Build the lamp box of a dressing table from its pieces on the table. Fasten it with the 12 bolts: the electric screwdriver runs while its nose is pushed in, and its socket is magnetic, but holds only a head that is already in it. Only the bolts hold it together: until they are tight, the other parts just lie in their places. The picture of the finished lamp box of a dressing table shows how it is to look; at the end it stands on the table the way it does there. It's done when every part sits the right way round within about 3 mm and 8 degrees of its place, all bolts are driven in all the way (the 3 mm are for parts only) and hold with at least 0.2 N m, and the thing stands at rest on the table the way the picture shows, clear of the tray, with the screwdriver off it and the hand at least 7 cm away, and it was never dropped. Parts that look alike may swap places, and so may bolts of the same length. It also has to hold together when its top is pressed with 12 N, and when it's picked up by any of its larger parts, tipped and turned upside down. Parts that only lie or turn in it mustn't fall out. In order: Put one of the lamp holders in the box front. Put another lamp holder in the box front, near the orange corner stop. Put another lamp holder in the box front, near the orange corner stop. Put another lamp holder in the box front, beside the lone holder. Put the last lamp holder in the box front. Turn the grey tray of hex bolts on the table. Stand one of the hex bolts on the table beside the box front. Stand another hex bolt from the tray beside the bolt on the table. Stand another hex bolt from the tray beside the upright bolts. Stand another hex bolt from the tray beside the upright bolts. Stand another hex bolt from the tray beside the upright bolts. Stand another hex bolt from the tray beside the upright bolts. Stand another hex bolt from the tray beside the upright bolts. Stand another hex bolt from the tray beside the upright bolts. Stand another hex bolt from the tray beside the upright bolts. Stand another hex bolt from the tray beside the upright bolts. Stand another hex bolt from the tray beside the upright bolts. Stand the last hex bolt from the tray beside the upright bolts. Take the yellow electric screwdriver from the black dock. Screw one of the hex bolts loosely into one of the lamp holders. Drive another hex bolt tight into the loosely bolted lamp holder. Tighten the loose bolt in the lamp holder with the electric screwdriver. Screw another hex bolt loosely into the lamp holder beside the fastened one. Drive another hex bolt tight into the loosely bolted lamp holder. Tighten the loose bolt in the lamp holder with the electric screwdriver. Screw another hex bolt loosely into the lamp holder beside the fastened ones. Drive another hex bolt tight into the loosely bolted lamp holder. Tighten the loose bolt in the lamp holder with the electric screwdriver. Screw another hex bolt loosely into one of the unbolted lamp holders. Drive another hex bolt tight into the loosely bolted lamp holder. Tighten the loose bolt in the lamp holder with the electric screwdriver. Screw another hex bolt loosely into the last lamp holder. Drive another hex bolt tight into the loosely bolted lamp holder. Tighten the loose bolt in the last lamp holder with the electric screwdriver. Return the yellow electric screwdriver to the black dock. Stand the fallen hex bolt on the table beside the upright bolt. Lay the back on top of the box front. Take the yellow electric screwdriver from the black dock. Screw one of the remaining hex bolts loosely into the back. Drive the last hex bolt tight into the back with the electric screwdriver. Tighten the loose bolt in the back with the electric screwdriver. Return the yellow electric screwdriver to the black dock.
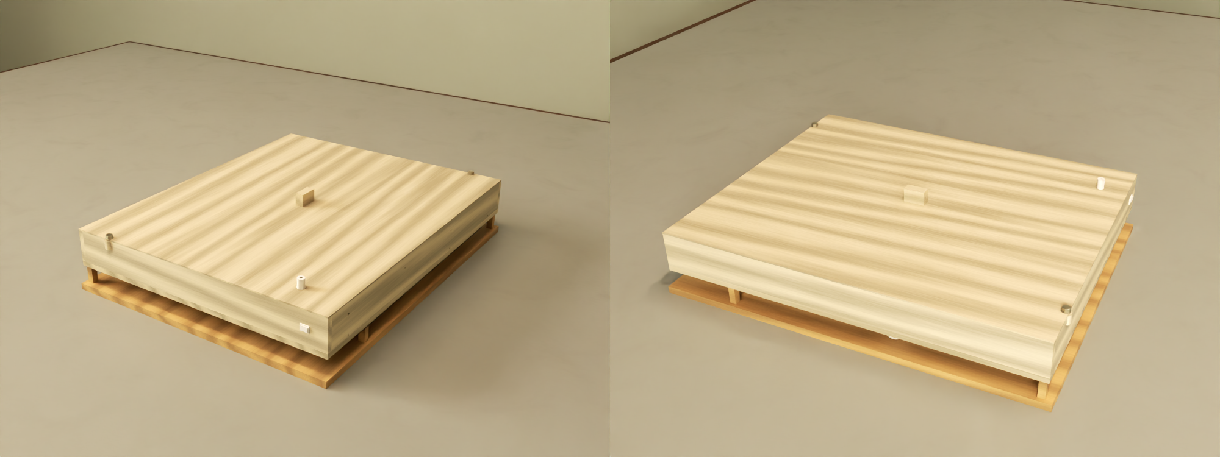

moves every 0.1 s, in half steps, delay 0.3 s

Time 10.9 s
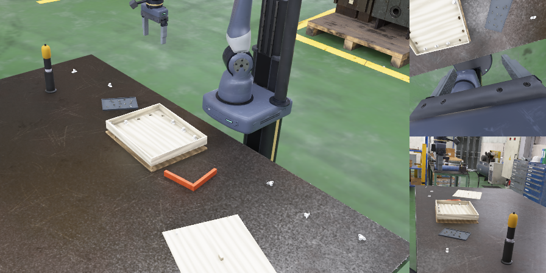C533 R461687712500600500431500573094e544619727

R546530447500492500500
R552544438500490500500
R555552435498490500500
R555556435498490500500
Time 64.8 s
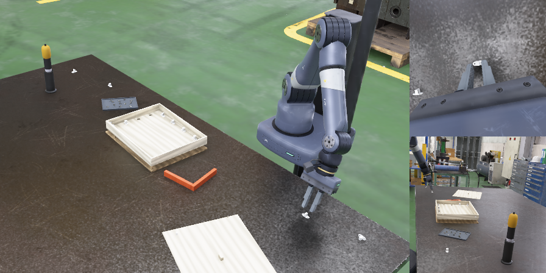C533 R596759553473594477423493563019e607637618

R500500502522452501500
R500500500520450501500
R498502501519450498500
R498502501517450496500
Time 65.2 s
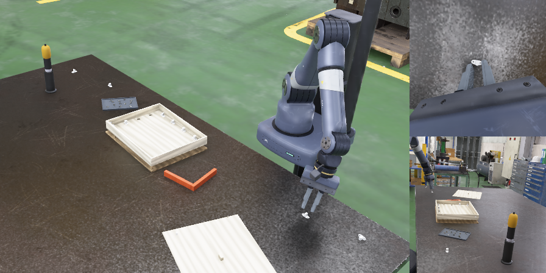C533 R596760553477596484406483529019e605638617

R500500500515448496500
R498498500516448494500
R498500501514450491500
R500500500513448491500
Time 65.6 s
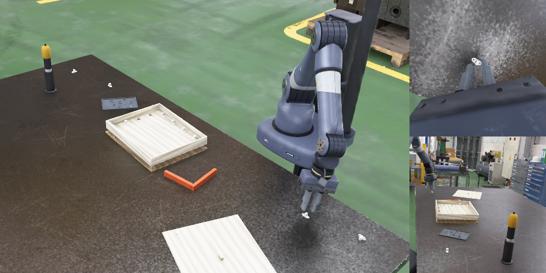C533 R596760553484598490402483490019e604639615

R500500502511450490500
R498500501509454490500
R498500501506464491500
R500502502504476493500
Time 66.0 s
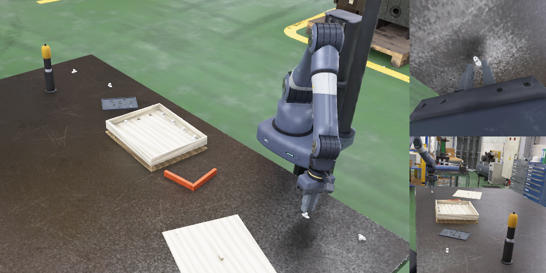C533 R596760553493600496413492452019e601640614

R501500502501486496500
R500498500
hold
hold
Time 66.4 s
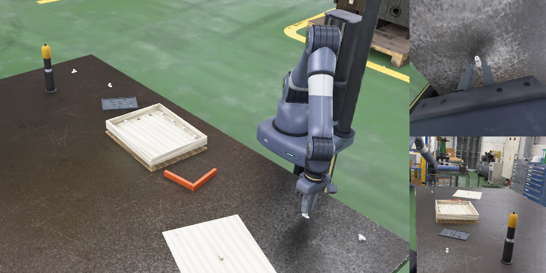C533 R596761553500600500426500432019e599641612

R500500502
hold
hold
hold
hold
R500498502
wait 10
R500500502500500500497
R500508502500500500507
R500516502
R500520502
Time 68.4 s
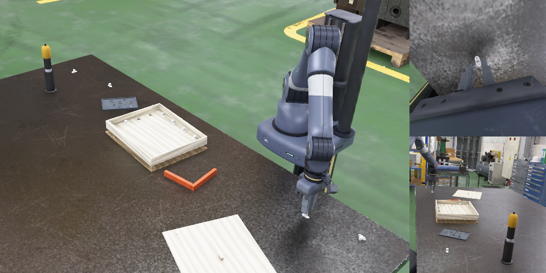C533 R596761553500600500427499431019e599641612

R499520504
R500512502
R500504502
hold
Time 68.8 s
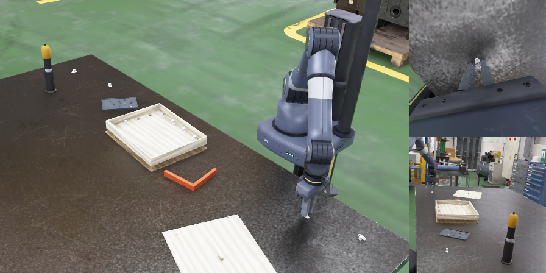C533 R596764553500600500427500431016e598643610

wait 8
R500498502500500500497
hold
hold
hold
hold
R500500502500500500497
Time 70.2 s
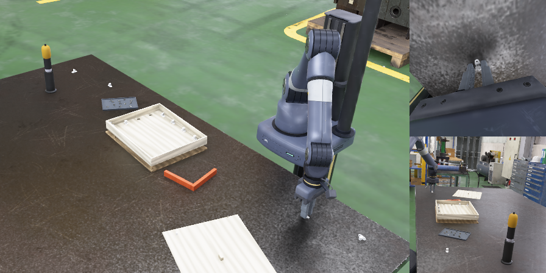C533 R596766553500600500427500431016e598644609

hold
R500500502500500500497
hold
hold
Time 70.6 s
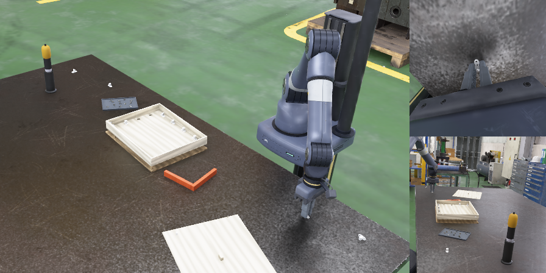C533 R596766553500600500427500431010e598644609

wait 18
R500496502
R500490502
R498478501
R497466503
R479456518
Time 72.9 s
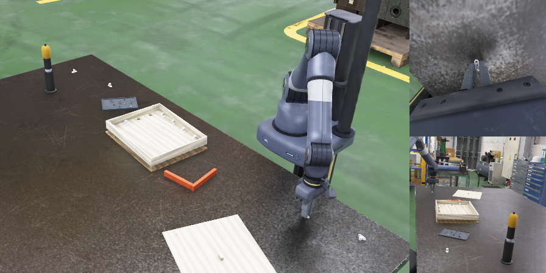C533 R596765553500600500427500431009e598644609

R457454541
R437458557
R429468565500502500500
R426476569
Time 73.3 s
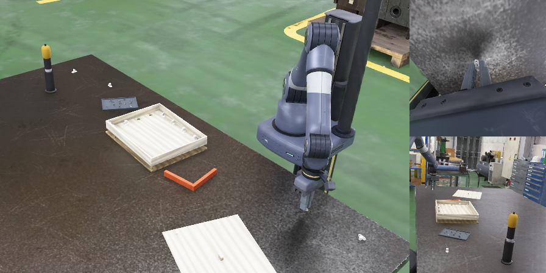C533 R593758556499600500427499432009e598640614

R423480570500502500500
R423486570
R423488572502502500500
R423488572
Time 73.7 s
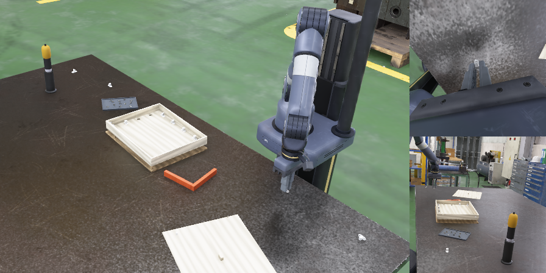C533 R578751570500600499426500432009e592632626

R421490571
R422490568500502502500
R422492570
R424492568
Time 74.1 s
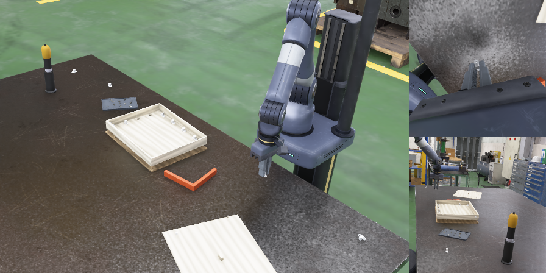C533 R561749585500600500426500433009e585628636

R424490568502502500500
R422490570
R422490570
R422492570501502502500
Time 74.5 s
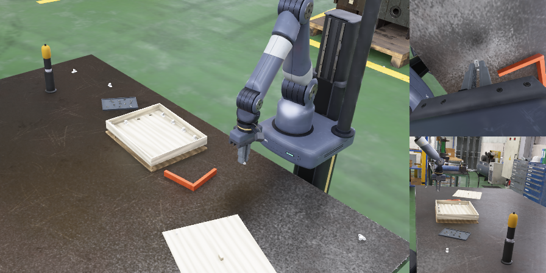C533 R544747600500600499425500434009e580626644

R424494568
R424496568500502500500
R422496570
R422502570
